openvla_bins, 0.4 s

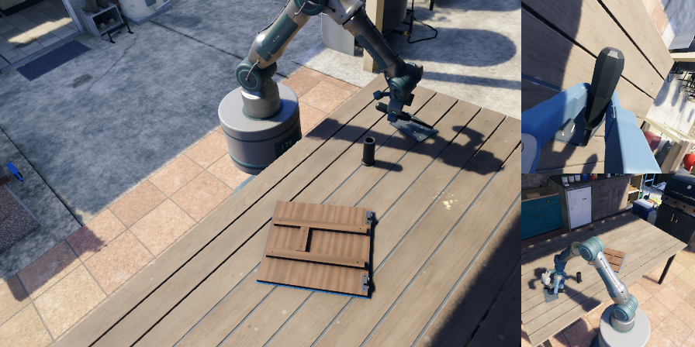R 498 -236 1414, 23 21 95, 38 -92 11, 29. Base. Camera 1770, -15 -68 -72

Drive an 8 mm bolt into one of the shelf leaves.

124 126 110 113 102 129 0 128 128 128
